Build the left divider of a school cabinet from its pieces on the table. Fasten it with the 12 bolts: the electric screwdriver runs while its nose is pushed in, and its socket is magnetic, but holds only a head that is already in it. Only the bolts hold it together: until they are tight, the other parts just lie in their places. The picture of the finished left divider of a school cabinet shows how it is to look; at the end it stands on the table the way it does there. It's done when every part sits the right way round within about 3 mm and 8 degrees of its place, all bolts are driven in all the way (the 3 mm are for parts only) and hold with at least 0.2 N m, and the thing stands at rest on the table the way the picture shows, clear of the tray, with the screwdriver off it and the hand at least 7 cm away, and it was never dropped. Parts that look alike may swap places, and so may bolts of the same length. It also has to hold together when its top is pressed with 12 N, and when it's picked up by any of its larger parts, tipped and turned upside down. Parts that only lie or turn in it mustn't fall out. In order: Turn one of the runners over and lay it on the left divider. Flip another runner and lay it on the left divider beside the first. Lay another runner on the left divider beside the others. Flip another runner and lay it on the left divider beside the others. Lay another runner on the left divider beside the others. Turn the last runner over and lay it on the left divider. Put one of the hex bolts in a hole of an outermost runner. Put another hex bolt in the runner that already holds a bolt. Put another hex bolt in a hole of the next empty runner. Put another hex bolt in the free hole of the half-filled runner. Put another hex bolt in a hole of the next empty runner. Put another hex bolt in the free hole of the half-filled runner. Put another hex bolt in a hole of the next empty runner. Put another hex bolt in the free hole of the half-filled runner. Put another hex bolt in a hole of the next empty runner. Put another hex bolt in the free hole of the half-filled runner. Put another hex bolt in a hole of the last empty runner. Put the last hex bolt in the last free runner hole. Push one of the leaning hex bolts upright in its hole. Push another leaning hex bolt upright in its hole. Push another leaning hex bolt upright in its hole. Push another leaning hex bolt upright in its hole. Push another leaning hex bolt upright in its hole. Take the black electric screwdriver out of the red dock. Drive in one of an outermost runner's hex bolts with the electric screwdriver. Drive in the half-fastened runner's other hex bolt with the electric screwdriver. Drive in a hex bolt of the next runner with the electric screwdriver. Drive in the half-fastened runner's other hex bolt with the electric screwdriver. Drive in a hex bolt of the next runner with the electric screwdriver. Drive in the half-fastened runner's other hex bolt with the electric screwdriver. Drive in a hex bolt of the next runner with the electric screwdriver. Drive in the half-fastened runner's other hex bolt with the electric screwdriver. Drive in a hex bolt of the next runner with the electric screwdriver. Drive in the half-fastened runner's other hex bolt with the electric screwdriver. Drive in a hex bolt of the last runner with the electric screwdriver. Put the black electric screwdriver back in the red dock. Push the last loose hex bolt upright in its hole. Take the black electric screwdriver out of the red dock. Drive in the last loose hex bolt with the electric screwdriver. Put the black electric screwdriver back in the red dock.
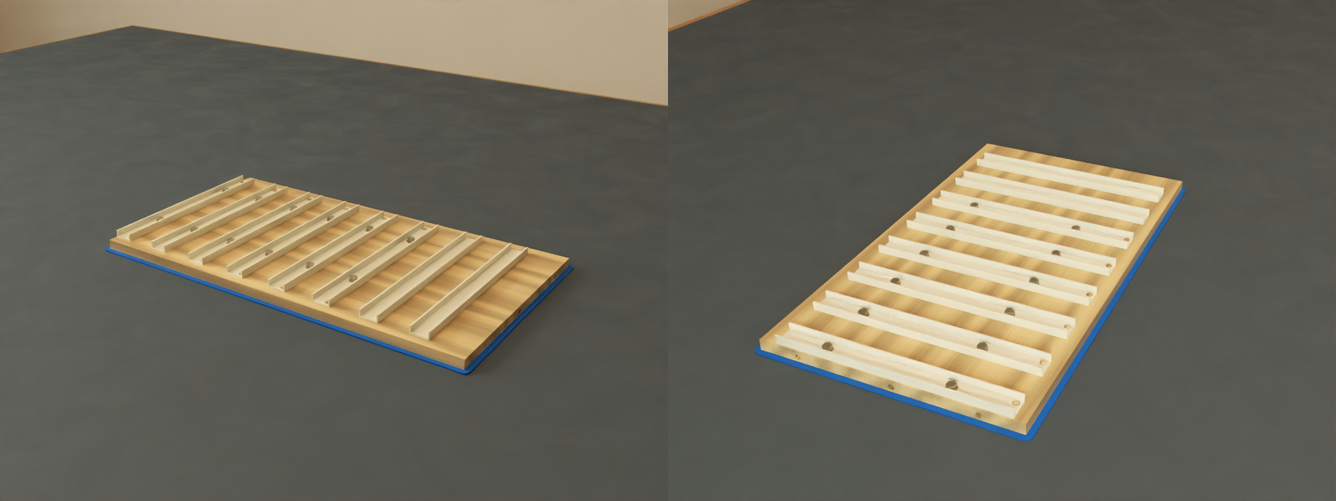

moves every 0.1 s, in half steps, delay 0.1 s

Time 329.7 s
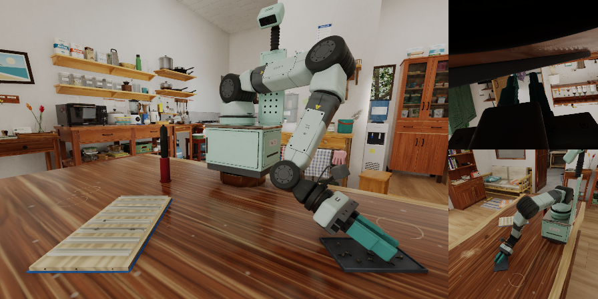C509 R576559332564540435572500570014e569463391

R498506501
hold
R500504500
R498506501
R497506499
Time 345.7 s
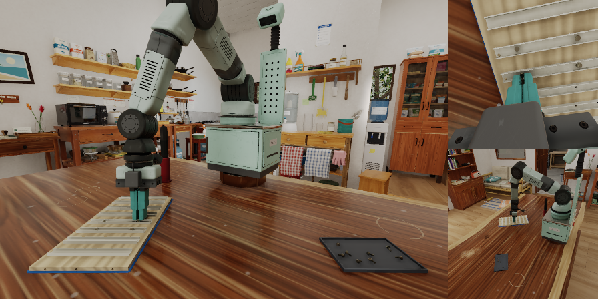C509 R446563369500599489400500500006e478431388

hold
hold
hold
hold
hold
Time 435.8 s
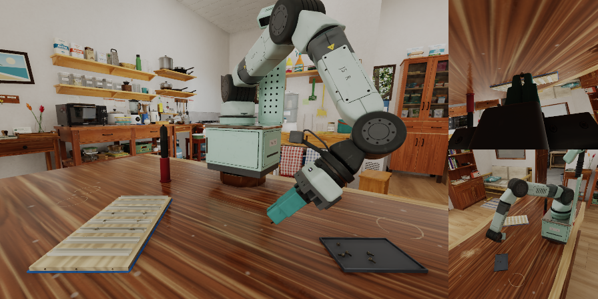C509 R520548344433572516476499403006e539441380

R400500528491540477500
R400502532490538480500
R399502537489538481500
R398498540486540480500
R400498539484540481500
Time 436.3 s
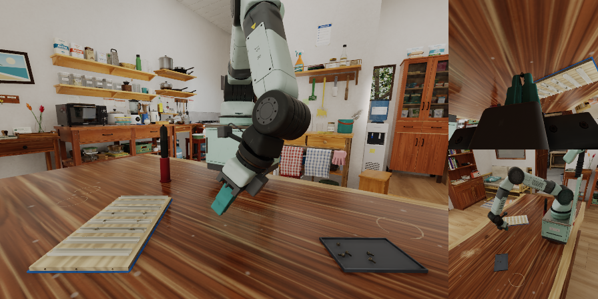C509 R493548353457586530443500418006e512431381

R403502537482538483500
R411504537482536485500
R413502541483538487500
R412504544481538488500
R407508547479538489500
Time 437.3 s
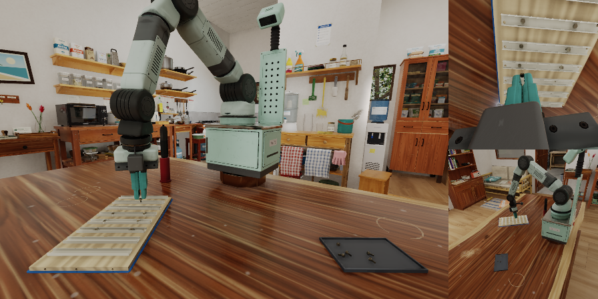C509 R439552378499600508402500480006e457423409

R431532541483528499500
R451530532487520501500
R467524522491512501500
R486518511
R496512505
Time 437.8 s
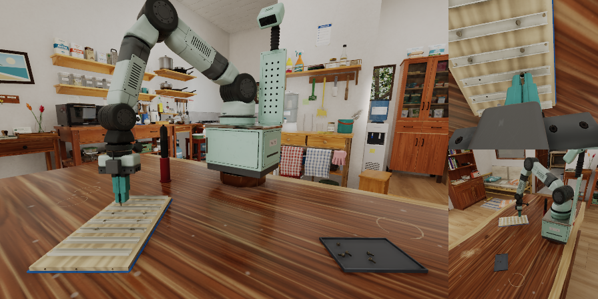C509 R425560387500600496400500500006e446428418

R501506502
R502504503
R501502502
hold
R500500500500502500500
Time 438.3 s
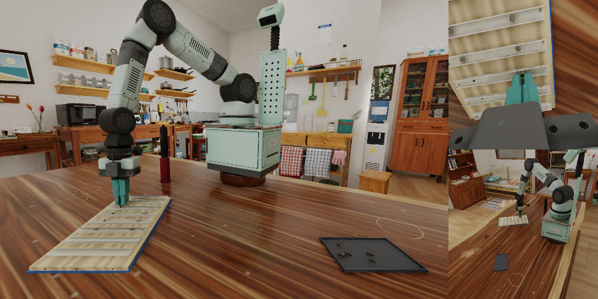C509 R425561387500600496400500500006e446429418

hold
hold
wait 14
R500502500
R501502502
hold
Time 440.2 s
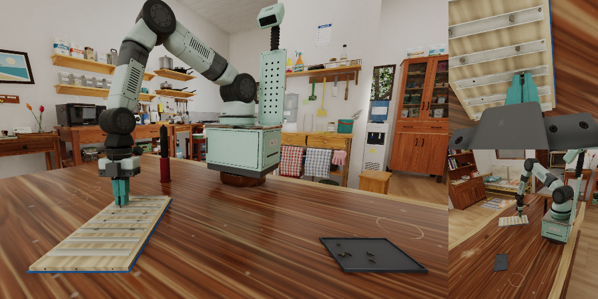C509 R425562387500600496400500500006e446429418

hold
R500502500
hold
hold
hold
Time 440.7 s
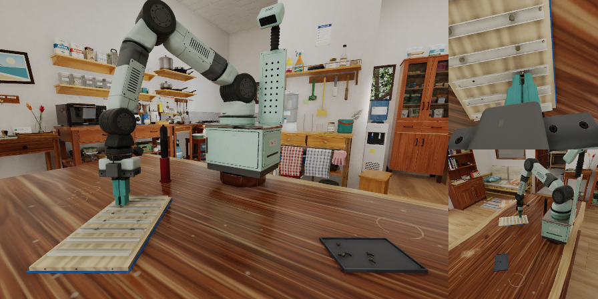C509 R425562388500600496400500500006e446429418

hold
hold
hold
hold
hold
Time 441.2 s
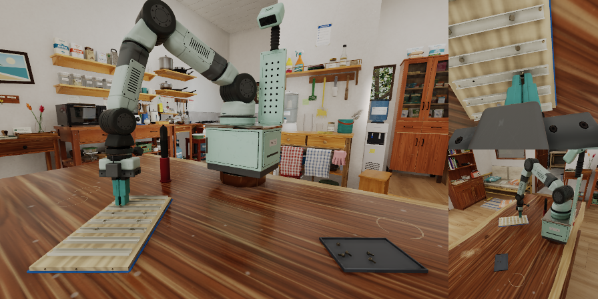C509 R425562388500600496400500500006e446429418

R500500500
R500498500
hold
hold
hold
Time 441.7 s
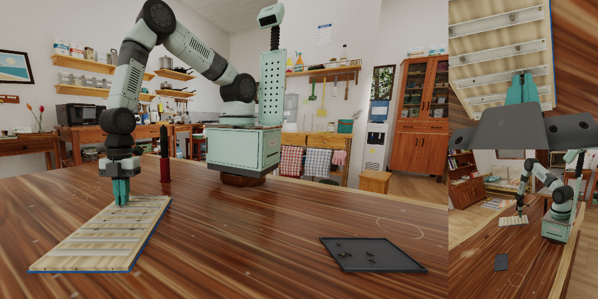C509 R425561388500600496400500500006e446429418

R500502500
hold
R500502500
R499502498
R500504500
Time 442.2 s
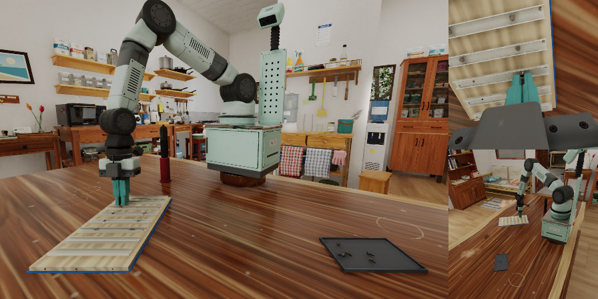C509 R425562388500600496400500500006e446429418

R500504500
hold
hold
hold
hold
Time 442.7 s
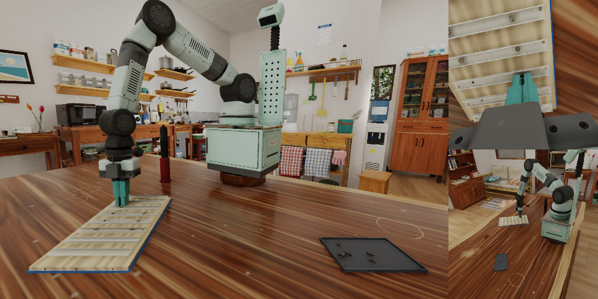C509 R425562387500600496400500500005e445429417

hold
hold
hold
R500502500
hold
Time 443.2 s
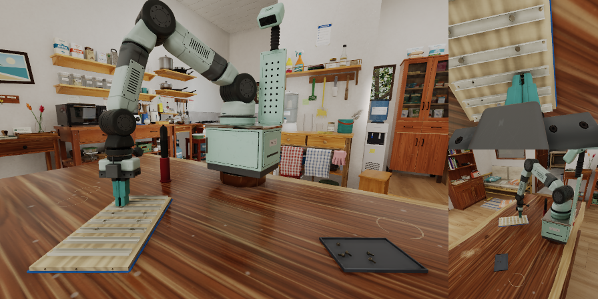C509 R425562387500600496400500500005e445429417

R500504500
R500504500
hold
hold
hold
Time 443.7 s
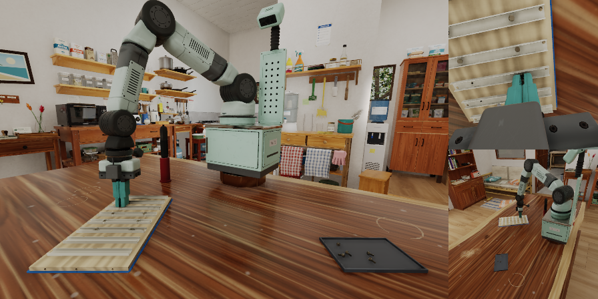C509 R425563387500600496400500501005e445430417

hold
hold
hold
hold
hold
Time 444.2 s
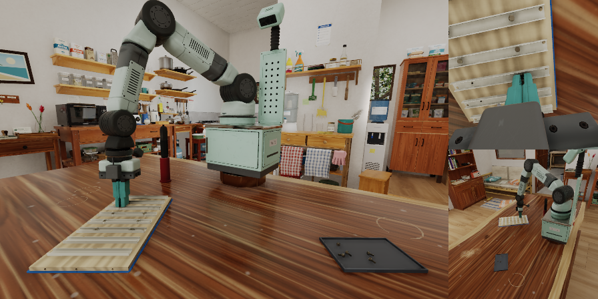C509 R425563387500600496400500501005e445430417

hold
hold
hold
hold
hold
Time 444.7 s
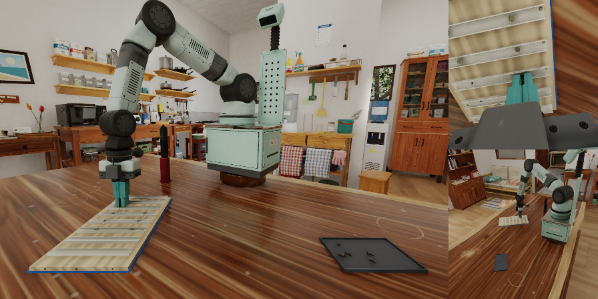C509 R425563387500600496400500501005e445430417

hold
hold
hold
hold
hold
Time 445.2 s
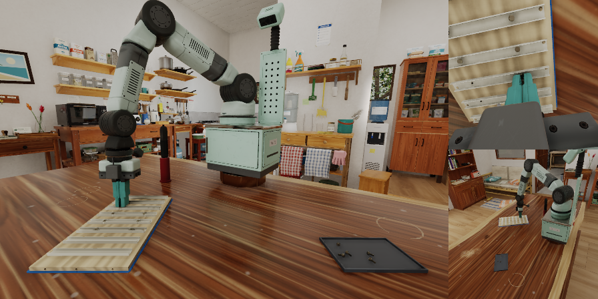C509 R425563387500600496400500501005e445430417

hold
hold
hold
hold
hold
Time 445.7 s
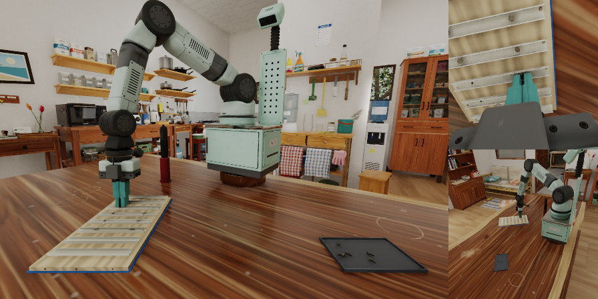C509 R425563387500600496400500501005e445430417

hold
hold
hold
hold
hold
